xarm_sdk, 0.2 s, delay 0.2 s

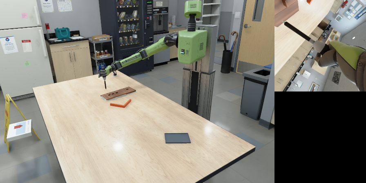R 563 -599 211, 81 -59 -5, 59 81 -4, 0, tips 35 64 103, 20 38 67, 6 37 66, -9 36 60. Base. Camera 1539 875 778, -65 -65 -40, -70 72 -4
arm.set_servo_cartesian([563.3, -599.1, 211.3, -145.8, 86.2, 178.2])
arm.set_gripper_position(0)
arm.move_thumb(35.2, 64.3, 102.7)
arm.move_index(20.2, 38.2, 67.1)
arm.move_middle(6.0, 37.3, 66.3)
arm.move_ring(-9.4, 35.5, 59.6)
base.move(0.0, 0.0, 0.0)

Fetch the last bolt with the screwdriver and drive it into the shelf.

arm.set_servo_cartesian([562.1, -598.4, 193.7, -148.1, 87.4, 175.1])
arm.move_thumb(34.7, 65.2, 101.5)
arm.move_index(21.0, 45.0, 58.9)
arm.move_middle(5.2, 47.3, 60.2)
arm.move_ring(-10.6, 44.3, 53.0)
